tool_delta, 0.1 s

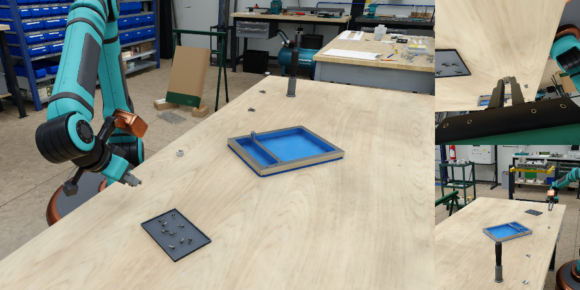R -213 446 706, 35 76 54, -83 -1 55, 14. Base. Camera 518, 0 44 90, 100 0 0

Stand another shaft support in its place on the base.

R441480529504515504486 B500500500
